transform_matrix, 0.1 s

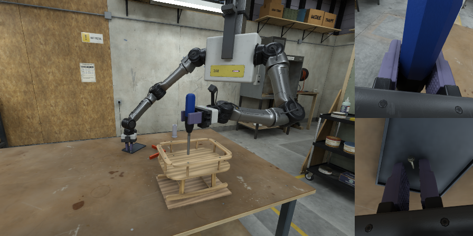R 425 -523 16, 6 4 -100, -56 83 0, 16. L 652 47 374, 90 -43 -2, -43 -90 0, 32. Base. Camera 1154 319 519, -82 -51 -25, -54 84 3
right matrix: -0.828 -0.559 0.055 0.425 -0.557 0.829 0.035 -0.523 -0.065 -0.002 -0.998 0.016; gripper: 0.016
left matrix: 0.015 -0.428 0.904 0.652 -0.004 -0.904 -0.428 0.047 1.000 0.002 -0.015 0.374; gripper: 0.032
base: 0.000 0.000 0.000

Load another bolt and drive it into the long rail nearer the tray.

right matrix: -0.827 -0.559 0.064 0.425 -0.558 0.829 0.034 -0.523 -0.072 -0.008 -0.997 0.015; gripper: 0.013
left matrix: 0.014 -0.428 0.904 0.652 -0.004 -0.904 -0.428 0.047 1.000 0.002 -0.015 0.375; gripper: 0.020
